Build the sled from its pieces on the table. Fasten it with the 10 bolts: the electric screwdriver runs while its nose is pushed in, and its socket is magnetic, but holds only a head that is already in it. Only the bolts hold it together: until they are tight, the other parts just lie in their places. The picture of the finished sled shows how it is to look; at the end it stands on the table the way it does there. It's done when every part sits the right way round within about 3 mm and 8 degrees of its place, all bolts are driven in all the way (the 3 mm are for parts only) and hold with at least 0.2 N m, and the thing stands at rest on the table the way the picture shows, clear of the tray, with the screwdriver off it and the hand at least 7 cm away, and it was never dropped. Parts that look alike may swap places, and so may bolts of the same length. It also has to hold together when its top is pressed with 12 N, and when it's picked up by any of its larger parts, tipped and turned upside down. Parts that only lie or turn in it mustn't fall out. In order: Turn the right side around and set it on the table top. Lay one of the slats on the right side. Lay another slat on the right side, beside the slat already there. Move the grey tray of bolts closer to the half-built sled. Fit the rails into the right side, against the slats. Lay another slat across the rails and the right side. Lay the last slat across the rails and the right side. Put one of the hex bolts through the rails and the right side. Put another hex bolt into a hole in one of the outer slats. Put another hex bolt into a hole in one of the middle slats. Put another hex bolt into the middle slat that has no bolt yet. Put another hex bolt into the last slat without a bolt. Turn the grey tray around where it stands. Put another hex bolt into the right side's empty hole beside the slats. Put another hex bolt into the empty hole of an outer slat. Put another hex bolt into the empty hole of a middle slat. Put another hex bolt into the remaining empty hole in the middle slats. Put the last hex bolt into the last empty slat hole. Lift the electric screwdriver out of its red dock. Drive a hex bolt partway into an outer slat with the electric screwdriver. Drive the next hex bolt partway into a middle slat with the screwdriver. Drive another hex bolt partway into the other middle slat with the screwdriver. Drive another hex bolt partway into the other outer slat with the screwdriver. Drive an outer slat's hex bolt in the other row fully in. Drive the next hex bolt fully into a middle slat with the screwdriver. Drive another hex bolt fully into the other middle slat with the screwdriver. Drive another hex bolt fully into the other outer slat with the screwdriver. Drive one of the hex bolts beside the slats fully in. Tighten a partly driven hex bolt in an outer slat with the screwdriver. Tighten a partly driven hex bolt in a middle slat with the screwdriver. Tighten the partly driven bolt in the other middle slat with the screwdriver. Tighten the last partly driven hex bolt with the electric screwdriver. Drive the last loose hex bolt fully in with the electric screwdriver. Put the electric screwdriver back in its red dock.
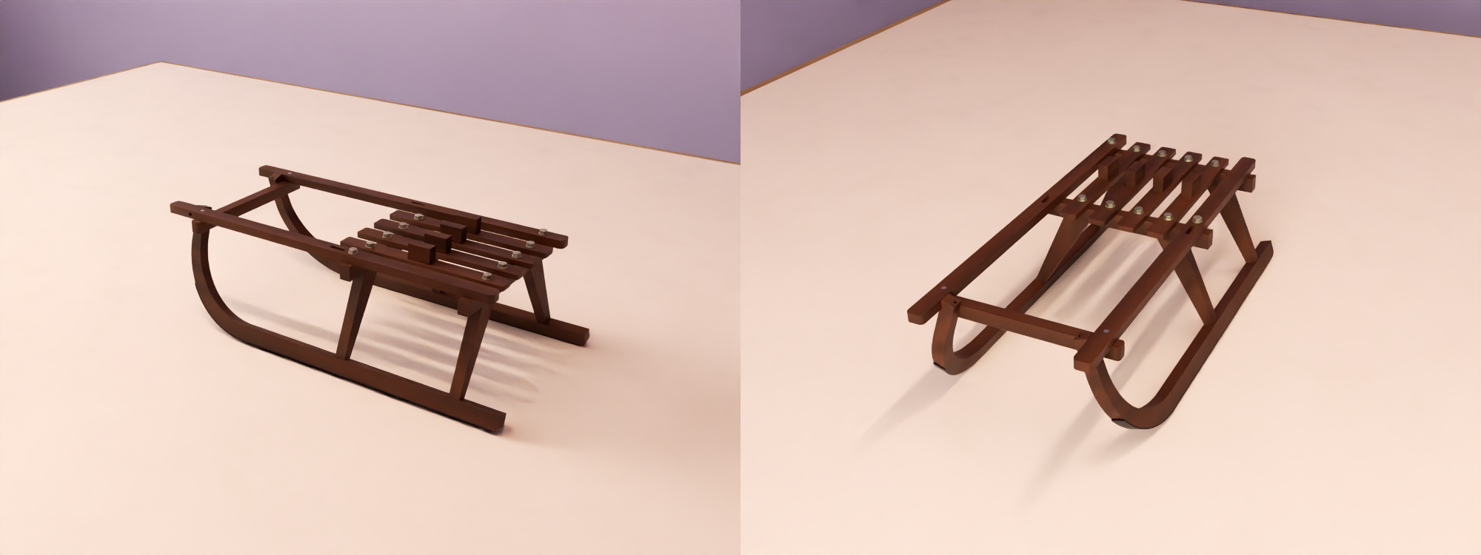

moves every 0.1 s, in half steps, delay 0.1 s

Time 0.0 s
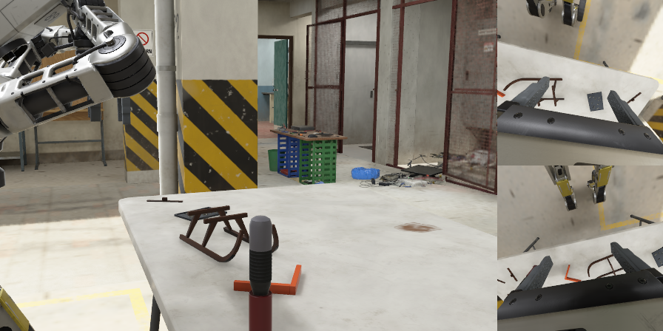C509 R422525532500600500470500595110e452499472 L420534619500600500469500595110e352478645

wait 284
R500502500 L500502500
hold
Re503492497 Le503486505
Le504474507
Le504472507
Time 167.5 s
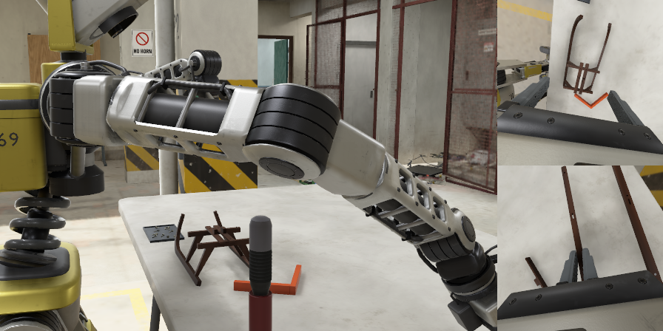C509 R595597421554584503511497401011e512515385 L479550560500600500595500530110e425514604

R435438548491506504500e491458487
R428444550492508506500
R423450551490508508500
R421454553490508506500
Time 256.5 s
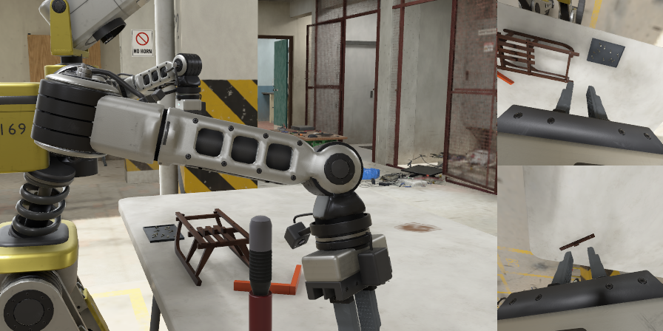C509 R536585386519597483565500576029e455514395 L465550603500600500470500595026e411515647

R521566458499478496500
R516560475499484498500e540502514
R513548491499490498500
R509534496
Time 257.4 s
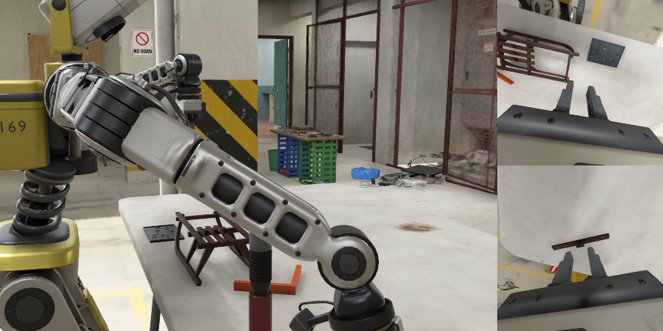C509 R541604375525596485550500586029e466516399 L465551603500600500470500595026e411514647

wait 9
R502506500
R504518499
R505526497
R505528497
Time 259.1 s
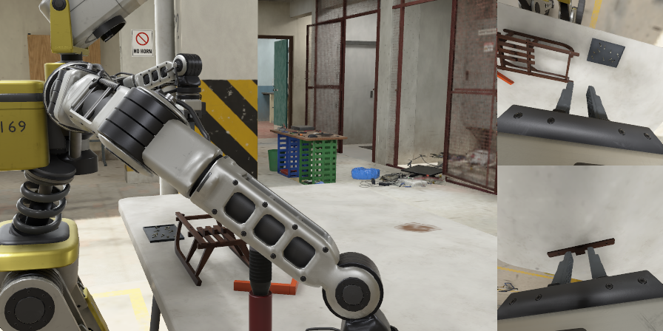C509 R543612374525596485550500586029e472519402 L465551603500600500470500595026e411514647

R502512499
hold
hold
hold
R500500500500500500471
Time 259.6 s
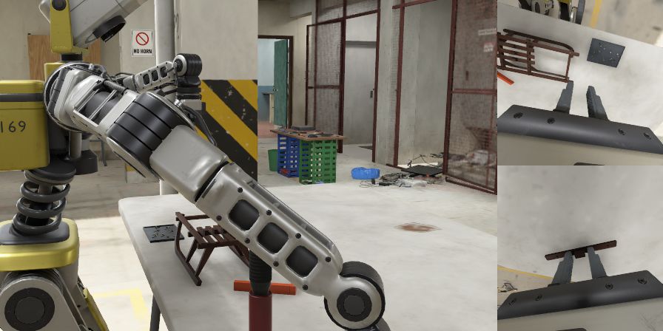C509 R544614374525596485550500586029e474521403 L465551603500600500470500595026e411514647

hold
hold
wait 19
R500494500
R500478500
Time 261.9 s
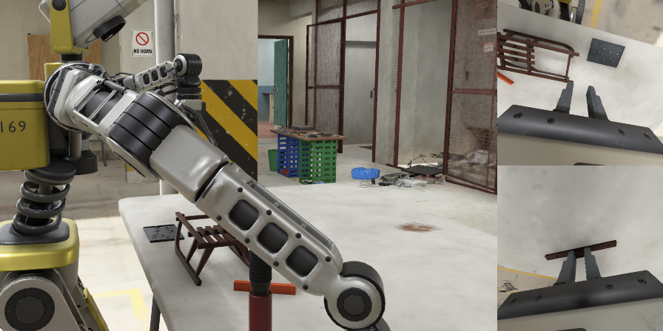C509 R543614374525596485550500586017e474521403 L465551603500600500470500595026e411514647

R500456500500502500500
R498432500500508500500
R498414501500514500500
R499402504500518500500
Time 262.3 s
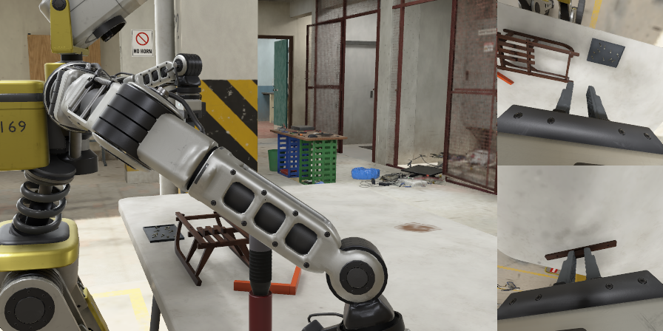C509 R543604374525596484553500585017e469517400 L465551603500600500470500595026e411514647

R501398506500518500500
R500398508500520500500
R497398512500522500500
R496398516502522500500
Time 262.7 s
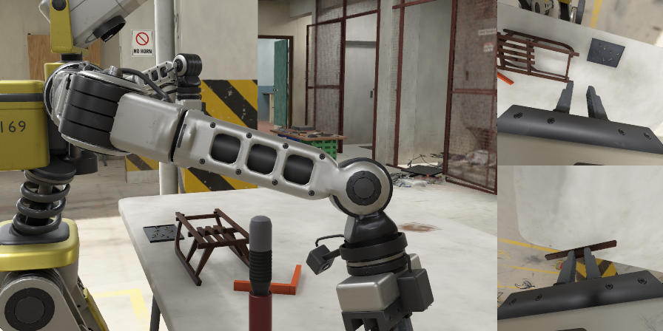C509 R543582375523595481564500577017e461513397 L465551603500600500470500595026e411514647

R495400519501522502500
R494400525500522502500
R494402533500524500500
R491408545500524500500
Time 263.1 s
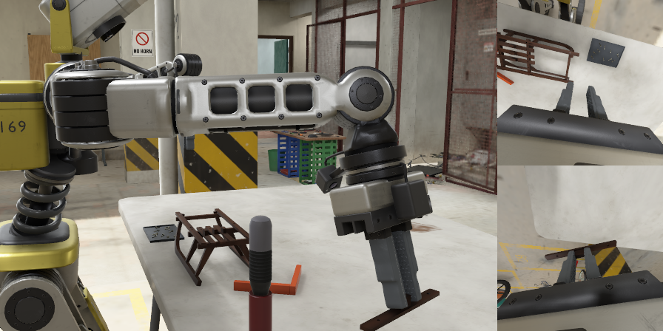C509 R542559379519596478576500565017e460512396 L465551603500600500470500595026e411514647

R488414557500524502500
R485426570500526502500
R481440584501526502500
R477458593502526500500
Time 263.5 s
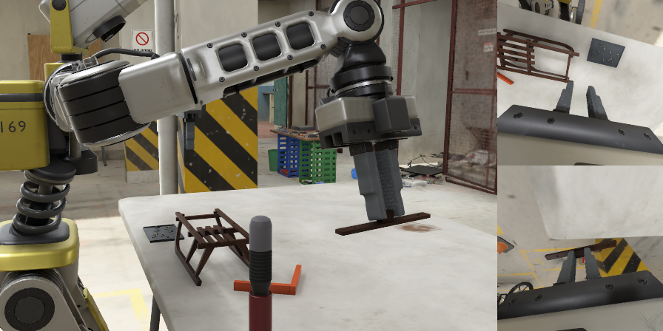C509 R539540391515595474587500549017e463511397 L465551603500600500470500595026e411514647

R477474591502524500500
R483488570501518502500
R488498550501514502500
R489502545501510502500e509486504
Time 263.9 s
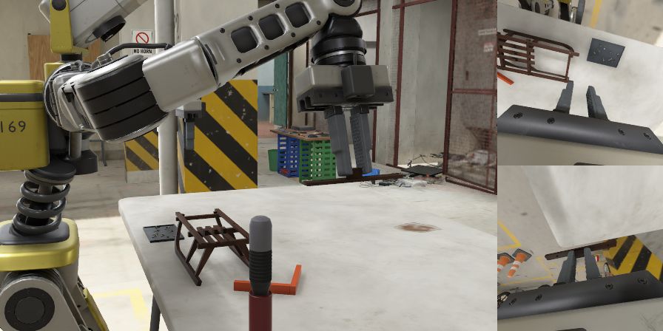C509 R534533409510595472595500532017e467510399 L465551603500600500470500595026e411514647

R489500543502510500500e505478503 Le500500500
R488500547500512500500e507476506
R481500567500518500500e514470512
R475500591502526500500e522462520 Le502504500
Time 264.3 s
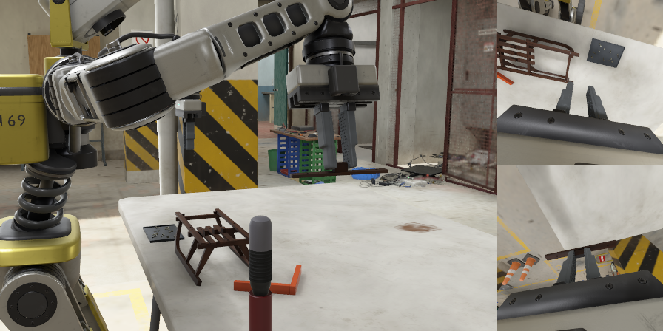C509 R532533419507595471597500523017e469506400 L465551603500600500470500595026e411514646

R471500600502530500500
R469492610500534502500e538452536
R469492608500530502500 Le500498500
R471498602502530500500e541460543
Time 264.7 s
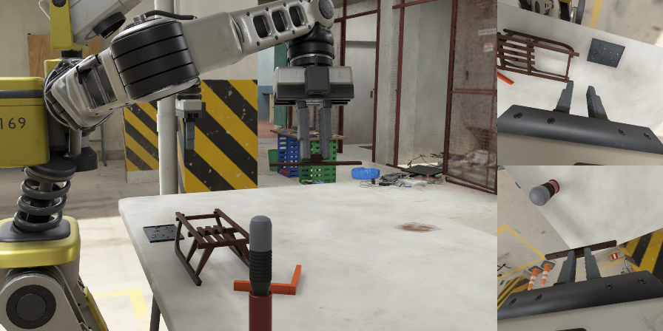C509 R526533440501595470600500503017e476497406 L465551603500600500470500595026e411515646

R473500602502530500500 Le498492501
R476502605502530500500e539456559
R476498605502530500500
R472498604502530500500e537458567
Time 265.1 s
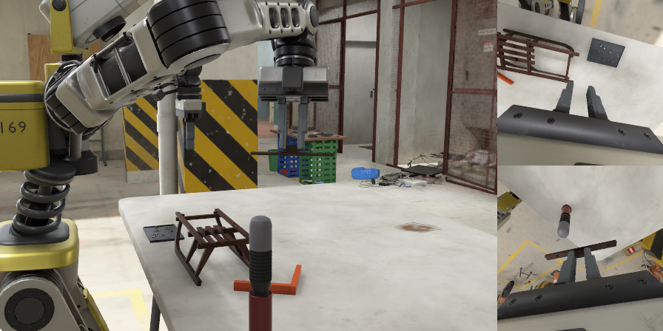C509 R520532462494595470598500480017e485487417 L466550603500600500470500595026e411514647

R474500605502528500500
R474500605502528500500
R472500604504530501500e529472575
R472502604502530500500
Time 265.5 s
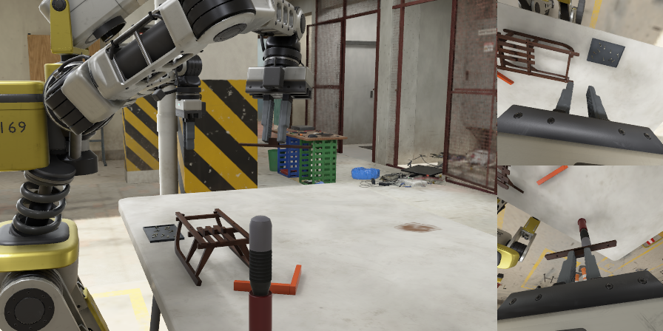C509 R514532484488595472591500459017e493479433 L465551603500600500470500595026e411514647

R472502604502528500500
R472504604502526499500
R472506604502526499500
R472510604502528500500e508490584
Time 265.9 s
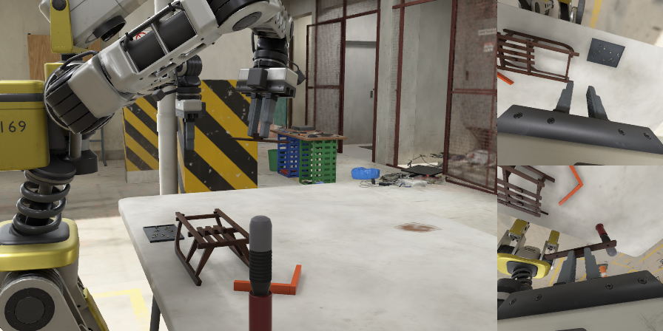C509 R507532507483595476580499440017e498474451 L465551603500600500470500595026e411514647

R471518602502528500500
R472526598502526500500
R475542593502524500500
R479560583502524500500
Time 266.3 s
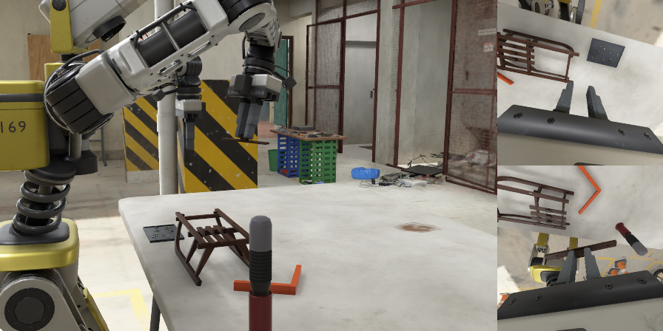C509 R501536530478596480566500425017e499474470 L465551603500600500470500595026e411514647

R483576568502524500500
R487586554502522499500
R490594541502522499500
R492600531500522500500
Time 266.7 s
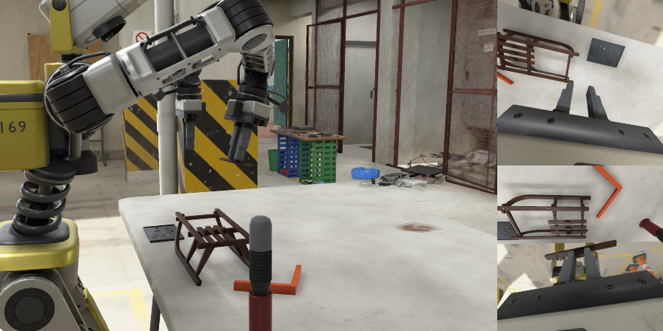C509 R497551545475596485552500414017e501481484 L465551603500600500470500595026e411514647

R495602521500520500500
R496600516502518499500
R500590510502516499500
R501576504500512500500
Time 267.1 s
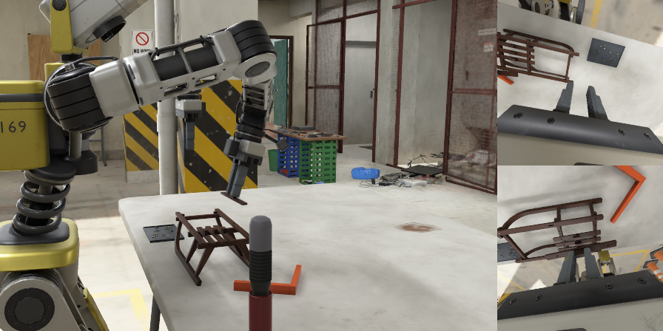C509 R495574551473596489537500407017e504493490 L465551603500600500470500595026e411514647

R501558502500508500500
R500544502500506498500
R500532500
R500524500
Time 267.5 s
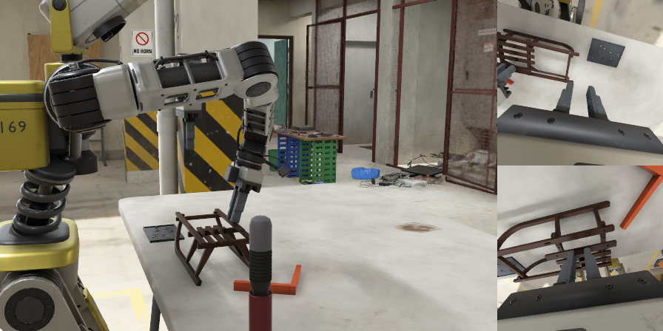C509 R495588551472596491531500405017e504501493 L465551603500600500470500595026e411514647

R500512500
hold
hold
hold
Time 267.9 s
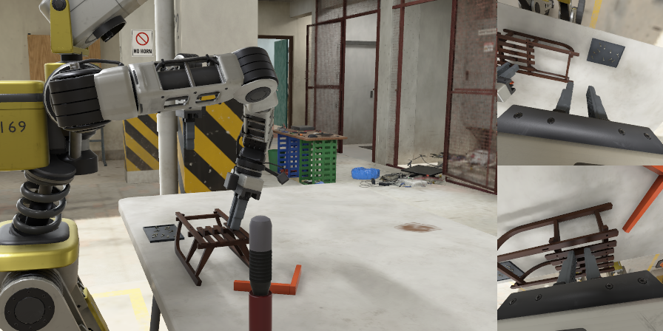C509 R495591551473596491530500405017e505503494 L465551603500600500470500595026e411514647

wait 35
R498502500
R499504498
R499506498
hold
R498504500
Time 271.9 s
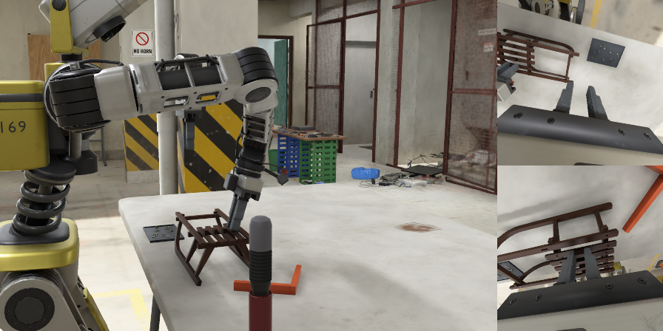C509 R495592551473596491530500405017e505503493 L465551603500600500470500595026e411514647

hold
R500502500
hold
R500502500
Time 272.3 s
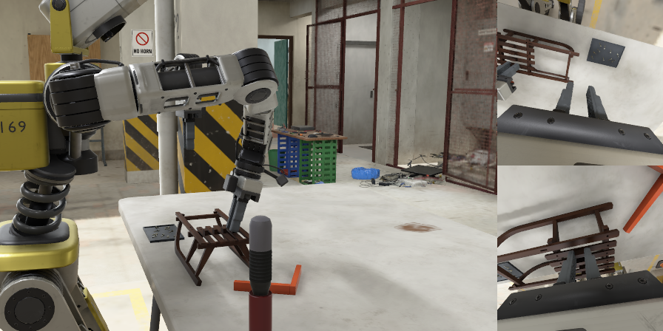C509 R495592551473596491530500405017e505503493 L465551603500600500470500595026e411514647

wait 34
R500500500
R500498500
hold
hold
R500498502502500500500
hold
R502500500
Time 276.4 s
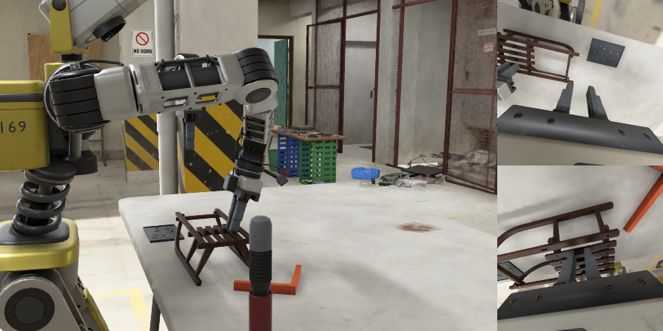C509 R495592551472596492530501405017e505503493 L465551603500600500470500595026e411514647

R502504499
hold
R500502500
hold
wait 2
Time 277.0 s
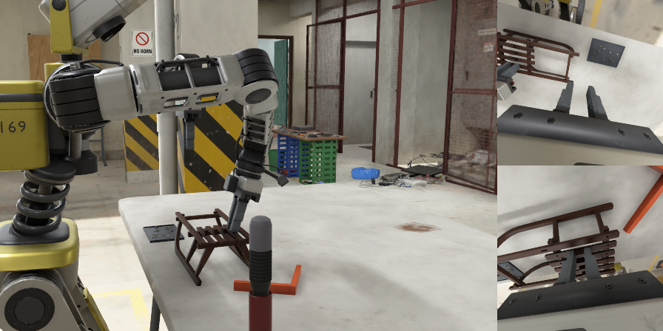C509 R495592551473596492530500405017e505503493 L465551603500600500470500595026e411514647

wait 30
R500500500
R500498500
R500498500500500500500
hold
R500500502
hold
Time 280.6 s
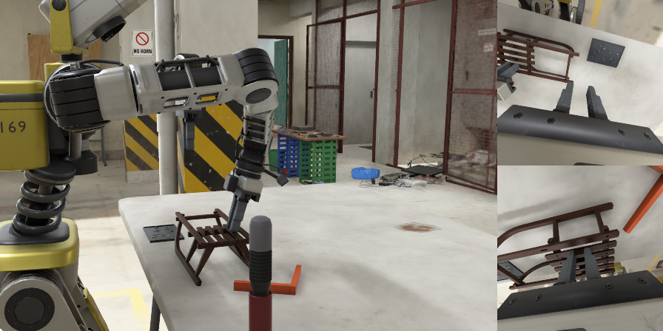C509 R495592551472596492530500405017e505503493 L465551603500600500470500595026e411514647

R500502500
hold
R500502500
hold
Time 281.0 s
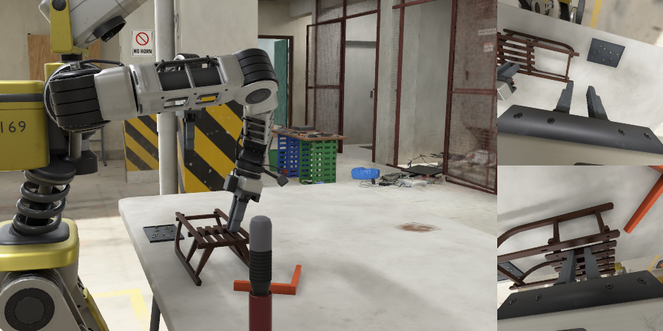C509 R495592551473596492530500405017e505504493 L465550603500600500470500595026e411514647

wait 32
R500502500500500500515
R500502500500500500509
hold
hold
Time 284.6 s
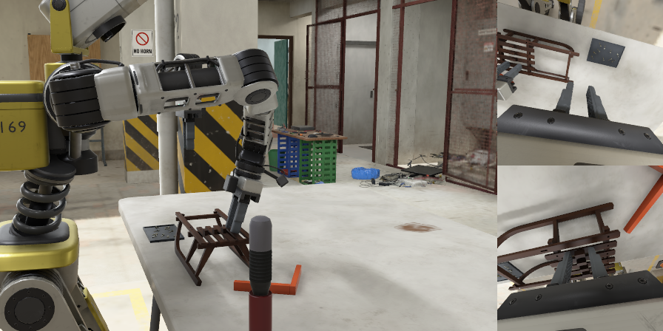C509 R495592551472596491531500405026e505504494 L465551603500600500470500595026e411514647

hold
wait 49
R500490500 L497498503499498504500
R500472500 L491492510498496510500
R501452494500494500500 L485510517494492517500
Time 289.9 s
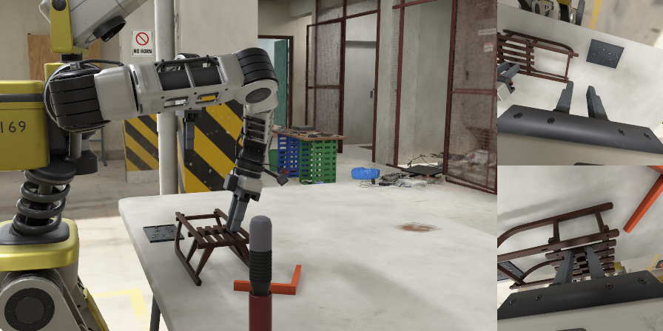C509 R495591551473596491531500405026e505503493 L465550604497600499469500595026e411514647

R504432483500488498500 L481542526490486524500
R506428458501482494500 L481560528488484530500
R508434434501478494508 L481560526488484530500
R512444418503476495500 L484556523486486530500
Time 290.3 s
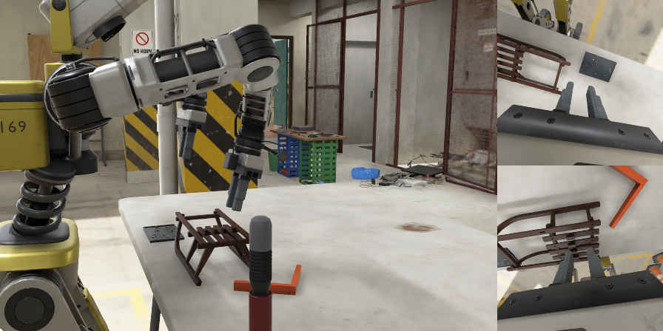C509 R496576545477597490541500409027e505494487 L461559609479597490459500591026e409517647

R512456410503474495505 L484556523485484529491
R510464408503472495500 L484554523485484529500
R512466408503470495505e487466412 L484552523485486529500
R513466406504468493500 L485552521485486527500
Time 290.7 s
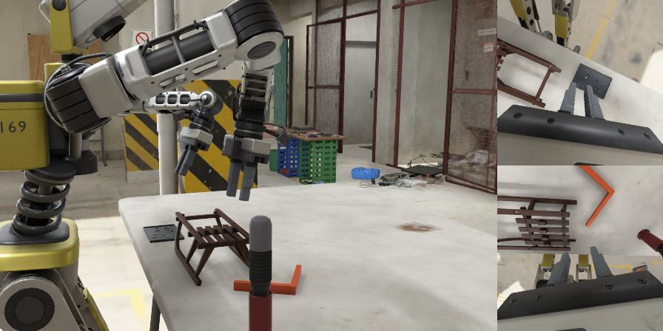C509 R498567525483598489558501419044e505484468 L457571614460588475448501586017e409521646

R513466406504468493506 L486552521483484527500
R511466406503470495500 L486552523481484526500
R512466408505470495506 L486554525481484526500
R512466408505468495500 L486558523479484526500
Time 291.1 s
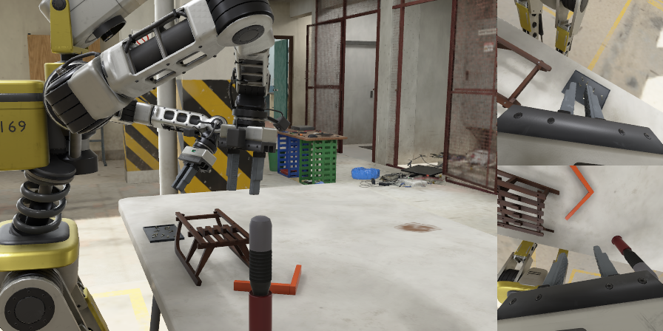C509 R501559504491599490576500435056e499480446 L454583619447573458438500579017e413526645

R513466406505468495500 L486560523480486524500
R513466406505470495500e445542396 L486564521480486522500
R513466406505472497500 L489564518483486520500
R513468406505474497500 L493560513486490515500
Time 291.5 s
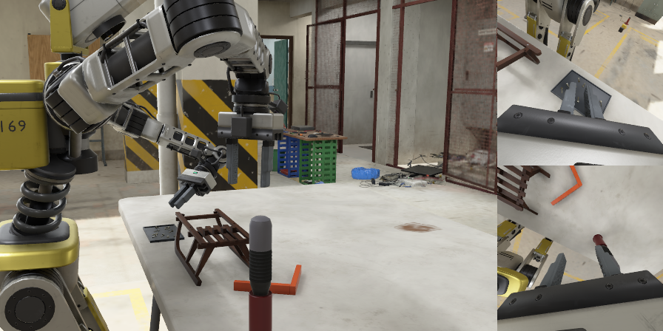C509 R504551484497600494589500455056e488485421 L451597624441554440429501571017e419535641

R513472404505474497500 L496550507492494508500
R512486408504476499500 L500538502497498503500
R512506417502480499500 L500530500
R509526440502486500500 L500520502
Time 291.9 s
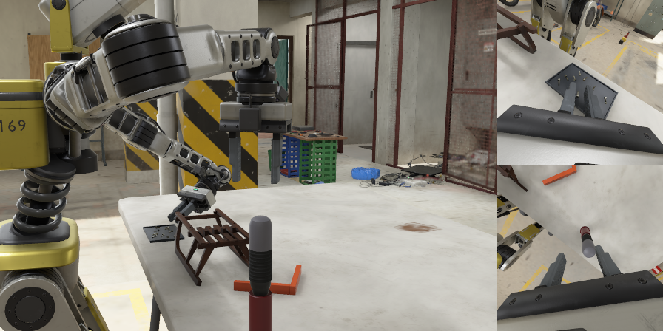C509 R506547464500600499596500472056e473499404 L450607625440546435427501568017e427543635

R506540468502490500500
R505540489500494500500 L500502500
R503530497
R500518500
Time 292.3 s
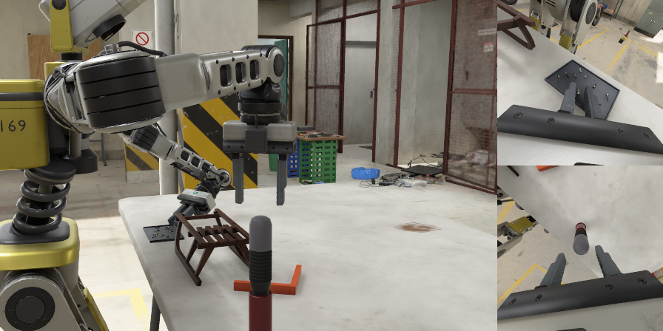C509 R507555458500600500598500479056e466508399 L450609626440547435427500568017e428544634

R500508500
hold
hold
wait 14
L500500500500500500495
